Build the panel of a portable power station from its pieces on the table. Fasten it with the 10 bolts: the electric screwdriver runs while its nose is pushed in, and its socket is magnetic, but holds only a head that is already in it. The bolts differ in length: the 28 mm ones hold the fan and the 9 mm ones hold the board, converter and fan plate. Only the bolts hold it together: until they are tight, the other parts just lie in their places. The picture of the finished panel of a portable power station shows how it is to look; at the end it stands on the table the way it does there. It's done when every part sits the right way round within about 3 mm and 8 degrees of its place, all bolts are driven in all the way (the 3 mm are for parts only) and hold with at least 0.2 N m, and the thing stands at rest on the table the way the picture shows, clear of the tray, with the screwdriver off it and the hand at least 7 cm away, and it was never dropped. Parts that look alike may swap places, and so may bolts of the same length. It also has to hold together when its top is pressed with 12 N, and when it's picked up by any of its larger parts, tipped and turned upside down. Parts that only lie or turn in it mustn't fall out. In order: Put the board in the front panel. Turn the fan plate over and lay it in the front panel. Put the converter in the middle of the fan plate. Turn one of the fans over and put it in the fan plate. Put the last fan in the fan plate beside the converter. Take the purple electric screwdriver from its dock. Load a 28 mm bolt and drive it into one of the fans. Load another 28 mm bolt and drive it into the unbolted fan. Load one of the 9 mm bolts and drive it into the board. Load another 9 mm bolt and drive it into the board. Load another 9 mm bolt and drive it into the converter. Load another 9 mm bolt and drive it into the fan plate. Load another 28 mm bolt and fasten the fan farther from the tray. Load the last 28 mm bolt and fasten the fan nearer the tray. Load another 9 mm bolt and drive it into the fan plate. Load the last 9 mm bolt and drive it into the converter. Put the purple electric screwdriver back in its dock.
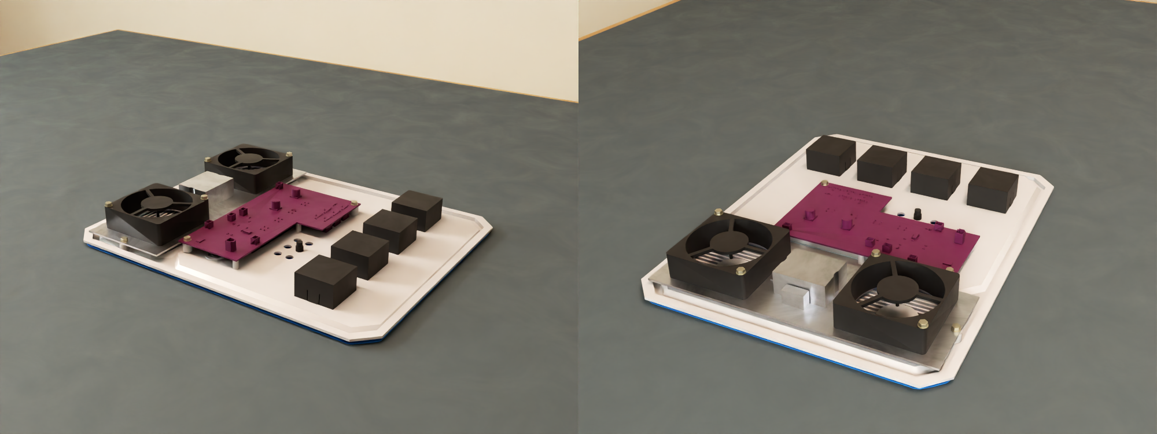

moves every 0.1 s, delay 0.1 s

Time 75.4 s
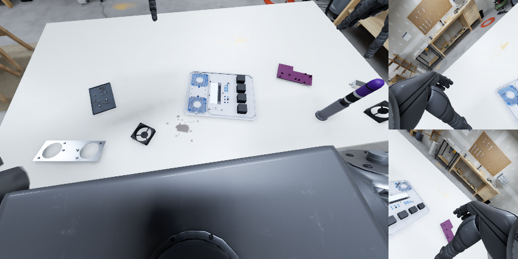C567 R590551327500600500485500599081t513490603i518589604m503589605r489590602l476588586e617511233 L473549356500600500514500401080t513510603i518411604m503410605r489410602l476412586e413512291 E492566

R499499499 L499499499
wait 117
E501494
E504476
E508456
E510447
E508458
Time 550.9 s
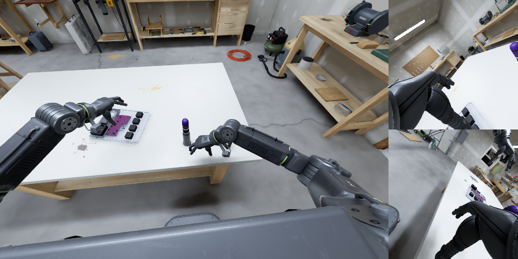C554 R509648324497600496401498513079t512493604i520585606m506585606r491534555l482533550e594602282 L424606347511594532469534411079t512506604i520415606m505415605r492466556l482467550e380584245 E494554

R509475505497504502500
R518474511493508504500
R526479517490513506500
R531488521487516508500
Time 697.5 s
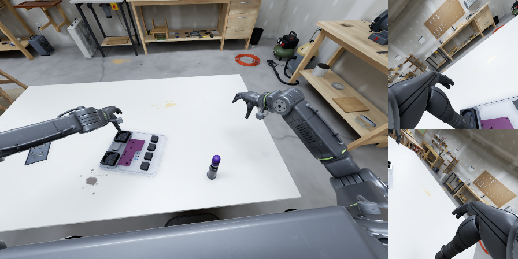C554 R552612358486597522450474583080t512493604i520585605m505585605r492533556l482533550e608596268 L415621348501598518521518404079t512507604i520415605m505415605r492466555l482467550e377558259 E494554

L512483492504525501500
L512484493504525502500
L512485493504524501500
L510486494503521501500
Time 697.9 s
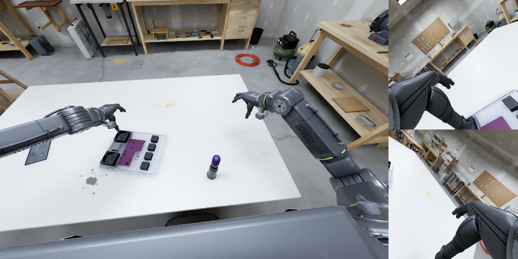C554 R552612358486597522450474583080t512493604i520585605m505585605r492533556l482533550e608596268 L419617346504598522494522403079t512507604i520415605m505415605r492466555l482467550e375556254 E494554

L509488495503518501500
L507491496502514501500
L505493497502510500500
L503496497501506500500
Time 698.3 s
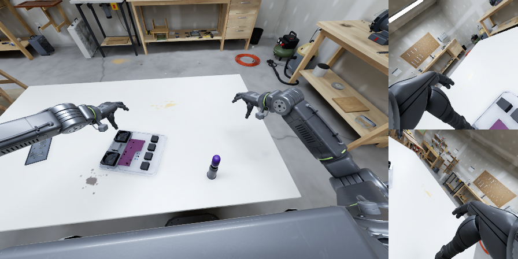C554 R552612358486597522450474583080t512493604i520585605m505585605r492533556l482533550e608596268 L422613345507597524473525407079t512507604i520415605m505415605r492466555l482467550e375553252 E494554

hold
hold
L501499499
hold
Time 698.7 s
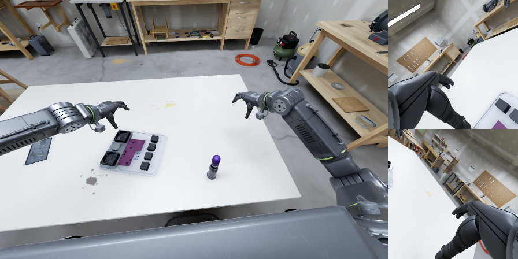C554 R552612358486597522450474583080t512493604i520585605m505585605r492533556l482533550e608596268 L423612345509597524469526409079t512507604i520415605m505415605r492466555l482467550e374553252 E494554

hold
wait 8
Le500507499
Le500515496
Le500522494
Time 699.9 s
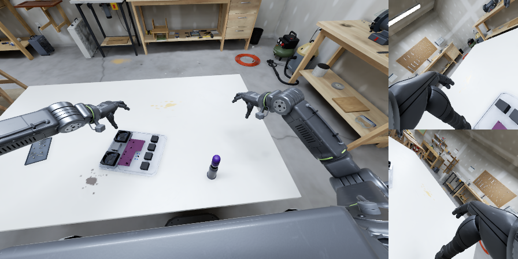C554 R552612358486597522450474583080t512493604i520585605m505585605r492533556l482533550e608596268 L423612345509597524469526409079t512507604i520415605m505415605r492466555l482467550e374553252 E494554

Le500525494
Le501527494
Le502528494
Le503529494
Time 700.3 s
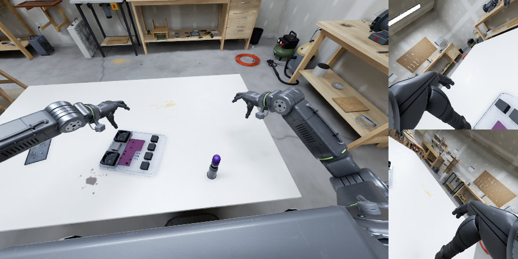C554 R552611358486597522450474583080t512493604i520585605m505585605r492533556l482533550e608595269 L423611345509597524469525409079t512507604i520415605m505415605r492466555l482467550e374559250 E494554

Le504530494
Le506532494
Le508535494
Le511538494
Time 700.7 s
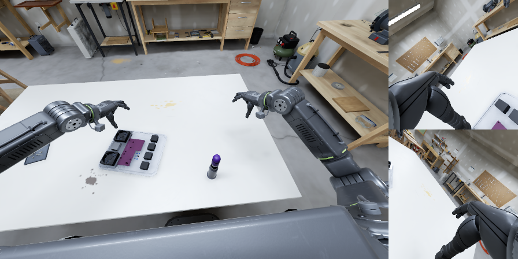C554 R552611358486597522450474583080t512493604i520585605m505585605r492533556l482533550e608595269 L423611345509597524468525409079t512507604i520415605m505415605r492466555l482467550e375568248 E494554

Le514542495
Le518547495
Le524552497
Le531557499
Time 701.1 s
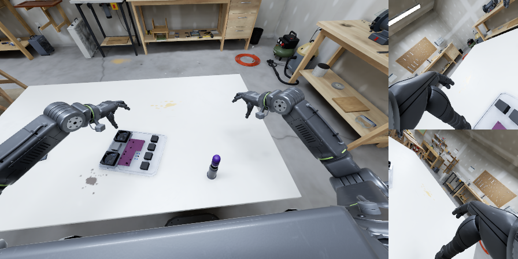C554 R552611358486597522450474583080t512493604i520585605m505585605r492533556l482533550e608595269 L423611345509597524468526409079t512507604i520415605m505415605r492466555l482467550e379580246 E494554

Le537556501
Le531543502
hold
hold
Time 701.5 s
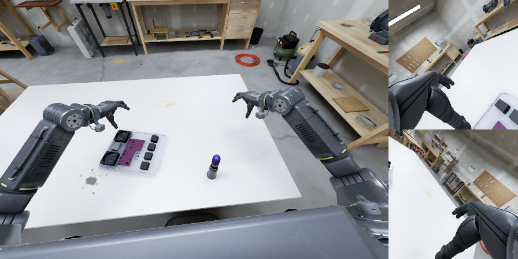C554 R552611358486597522450474583080t512493604i520585605m505585605r492533556l482533550e608595269 L423611345509597524469526409079t512507604i520415605m505415605r492466555l482467550e388596245 E494554

hold
hold
hold
hold
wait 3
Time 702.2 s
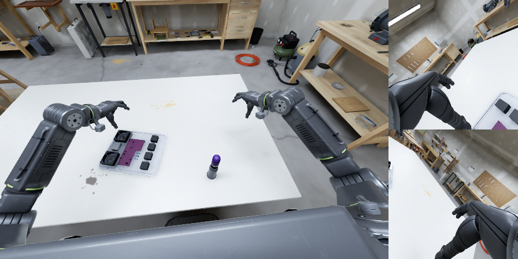C554 R552611358486597522450474583080t512493604i520585605m505585605r492533556l482533550e608595268 L423611345509597524469526409079t512507604i520415605m505415605r492466555l482467550e390599246 E494554

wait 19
B495505500
B486515500
B475527500
B467536500
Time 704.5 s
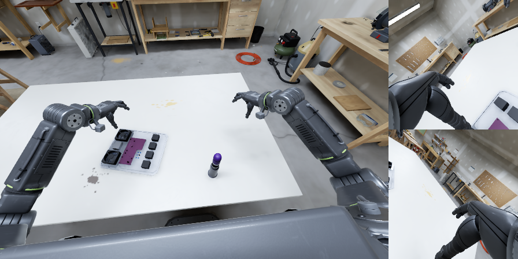C554 R551611358486597521450474583080t512493604i520585605m505585605r492533556l482533550e606594269 L422610345508597524468525408079t512507604i520415605m505415605r492466555l482467550e389597246 E494554

B461542500
B458544500
B459543500
B465538500
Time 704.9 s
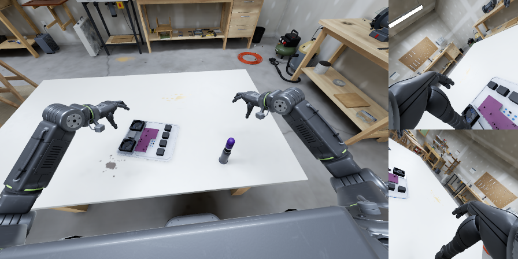C553 R550613360486597522449474582080t512493604i520585605m505585605r492533556l482533550e609598274 L421614345508597524470526408079t512507604i520415605m505415605r492466555l482467550e392601248 E494554

B473530500
B483518500
hold
hold
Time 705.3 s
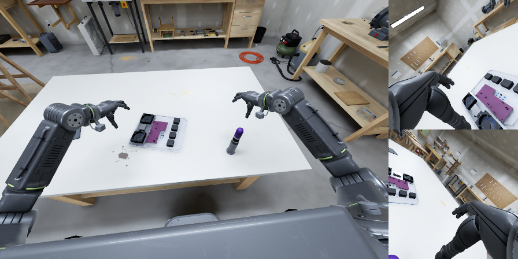C554 R551614362487597522450474582080t512493604i520585605m505585605r492533556l482533550e608599274 L422615348509597525469526409079t512507604i520415605m505415605r492466555l482467550e391602250 E494554

hold
hold
hold
hold
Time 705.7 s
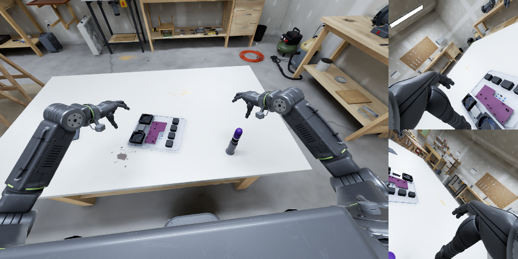C555 R553610359486597522449474582080t512493604i520585605m505585605r492533556l482533550e609594269 L424610345508597524469525408079t512507604i520415605m505415605r492466555l482467550e391597245 E494554

hold
hold
hold
hold
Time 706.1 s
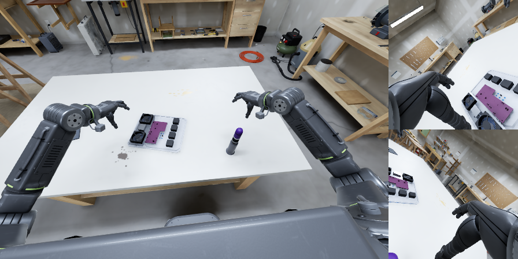C555 R552612360486597522449474582080t512493604i520585605m505585605r492533556l482533550e609597271 L423613346508597524470526408079t512507604i520415605m505415605r492466555l482467550e391600246 E494554

hold
hold
hold
hold
hold
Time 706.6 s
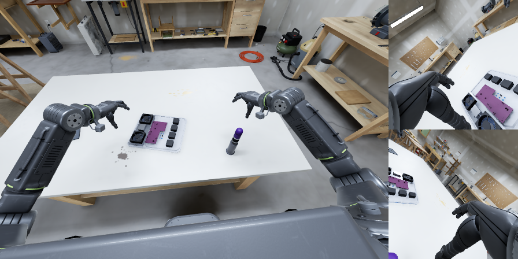C555 R552612360486597522449474582080t512493604i520585605m505585605r492533556l482533550e609596271 L423612345508597524470526408079t512507604i520415605m505415605r492466555l482467550e391600246 E494554

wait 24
Rt509507502i500497500m500499500
Rt534527499i499491497m500496498r499502506l500500502
Rt548552485i499483490m499490494r498508516l499501507
Rt538570468i500486484m499487490r498519527l495508518
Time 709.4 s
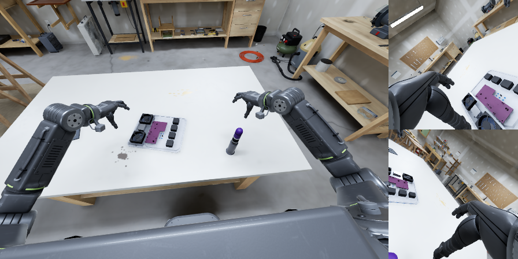C555 R552612360486597522449474582070t523500606i520581605m505584605r492534557l482533551e609597271 L423612345508597524470526408079t512507604i520415605m505415605r492466555l482467550e391600246 E494554

Rt514563465i500491487m499492492r498529526l493519521
Rt496541474i500501493r499525517l491520518
Rt494518487i500501497m500498497
Rt493508496r500507502l498509504
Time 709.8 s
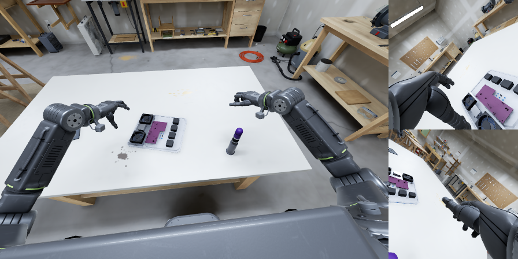C555 R552612360486597522449474582000t561572572i519566590m504572595r489559587l475548573e609597271 L423612345508597524470526408079t512507604i520415605m505415605r492466555l482467550e391600246 E494554

Rt496504498r500503501l499505501
Rt496502500
Rt498501499l500501500
hold
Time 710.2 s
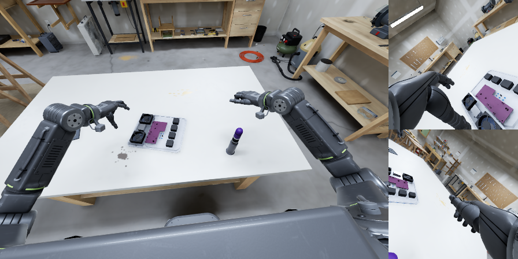C555 R552612360486597522449474582000t554580568i519567588m504570593r489566589l473558576e609597271 L423612345508597524470526408079t512507604i520415605m505415605r492466555l482467550e391600246 E494554

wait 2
R499500498500500501500
R497501495500500505500
R492502489500500513500e506501487
R487502481499501523500e511500477
R483500473499503533500e516497467
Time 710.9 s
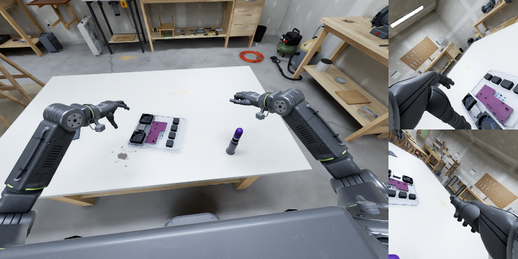C555 R551613359482596522450472582000t554580567i519567588m504570593r489566589l473557576e609597270 L423613345508597524470526408079t512507604i520415605m505415605r492466555l482467550e391600246 E494554

R483495466497506543500e519494458
R487488462495510552500e521488452
R495480461493514558500e523482450
R506475464491520562500e523475452
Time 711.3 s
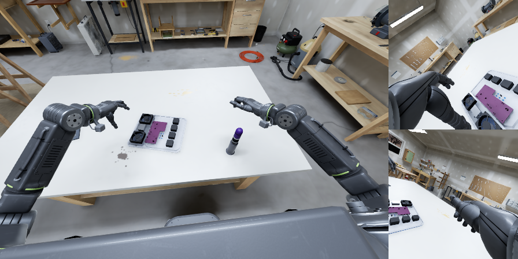C555 R545611350447582521468458585000t554580567i519567588m504570593r489566589l473557576e614595259 L423612345508597524470526408079t512507604i520415605m505415605r492466555l482467550e391600246 E494554

R519473470489525562500e523470456
R530475476487528560500e520466463
R539482482486531554500e517465472
R542489485487531547500e514468479
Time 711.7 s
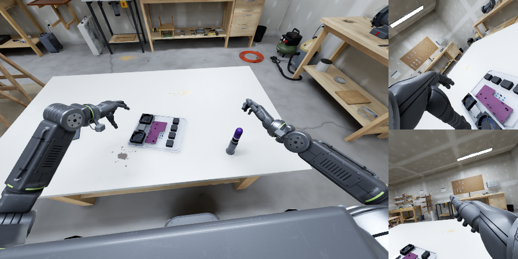C555 R547602341413539531516462591000t554580567i519567588m504570593r489566589l473557576e622587244 L423612345508597524470526408079t512507604i520415605m505415605r492466555l482467550e391600246 E494554

R541496487488529539500e511472486
R536501490490525529500e508478491
R527503492492518520500e505484496
R517502495496511512500
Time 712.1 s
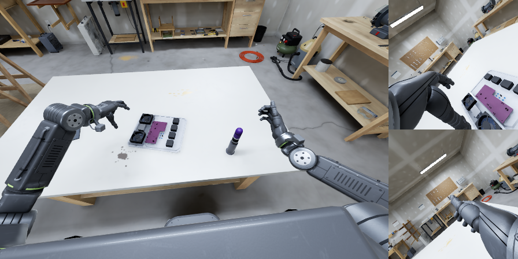C555 R560599338416506555554491584000t554580567i519567588m504570593r489566589l473557576e626577239 L423612346508597524470526408079t512507604i520415605m505415605r492466555l482467550e391600246 E494554

hold
hold
hold
hold
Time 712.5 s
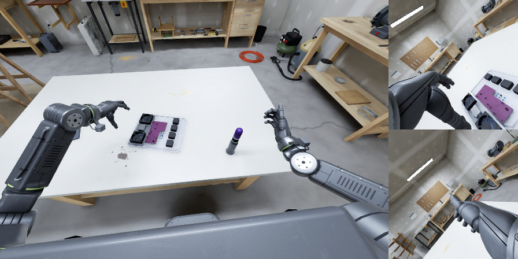C555 R564599337422499562562500578000t554580567i519567588m504570593r489566589l473557576e626576238 L423613346508597524470526408079t512507604i520415605m505415605r492466555l482467550e391600246 E494554

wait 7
R499504499
R498513500
R495525501
R493536502
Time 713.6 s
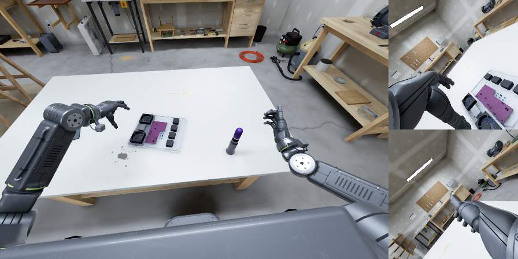C555 R564601337422499562562500578000t554580567i519567588m504570593r489566589l473557576e626577238 L423613346508597524470526408079t512507604i520415605m505415605r492466555l482467550e391600246 E494554

R491544502499500500500
R489548502
R489547502
R489541501
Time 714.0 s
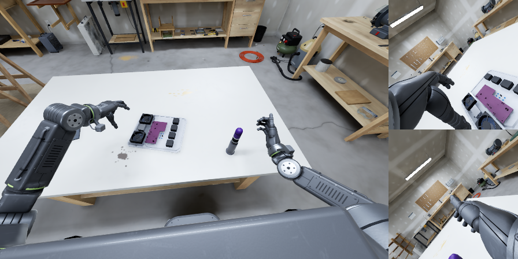C555 R562614338422499562562500578000t554580567i519567588m504570593r489566589l473557576e621588237 L423612346508597524470526408079t512507604i520415605m505415605r492466555l482467550e391600246 E494554

R491533501
R493525500
R496518500
hold
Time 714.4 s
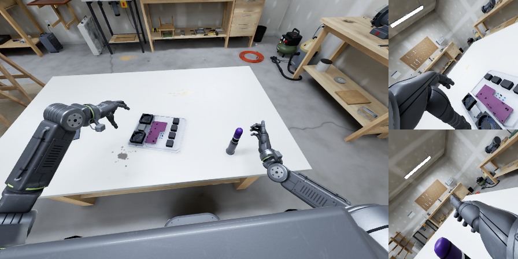C555 R559625339422499562562500578000t554580567i519567588m504570593r489566589l473557576e615597237 L423613346508597524470526408079t512507604i520415605m505415605r492466555l482467550e391600246 E494554

R499505499
hold
hold
hold
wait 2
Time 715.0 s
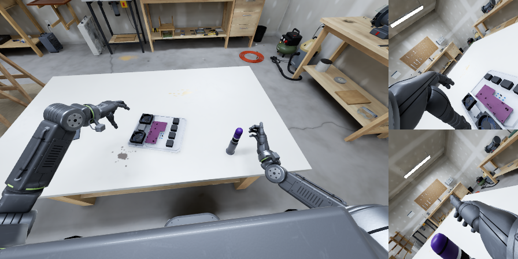C555 R558627339422500562562501578000t554580567i519567588m504570593r489566589l473557576e614599237 L423613346508597524470526408079t512507604i520415605m505415605r492466555l482467550e391600246 E494554

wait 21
R499499499
R491499501e496505503
R481499504
R469499508
R462499509
R462499510
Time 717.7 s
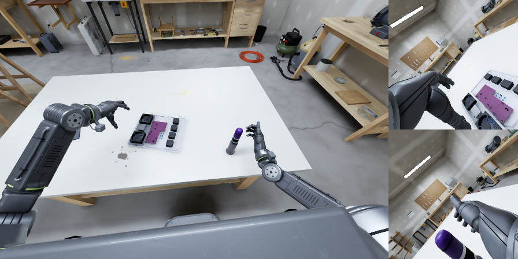C555 R554627340422500562562501578000t554580567i519567588m504570593r489566589l473557576e611602238 L423613346508597524470526408079t512507604i520415605m505415605r492466555l482467550e391600246 E494554

R467499508500500499500
R475499506
R482499504
R488499503
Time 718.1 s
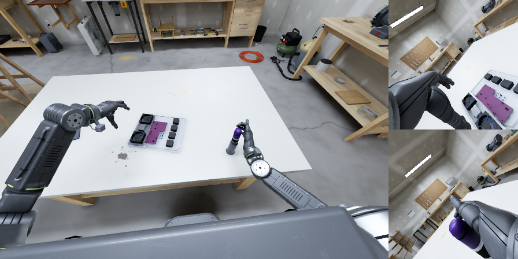C555 R544627343422500563563500578000t554580567i519567588m504570593r489566589l473557576e604609240 L423613346508597524470526408079t512507604i520415605m505415605r492466555l482467550e392600246 E494554

R491499502
hold
hold
R499500499
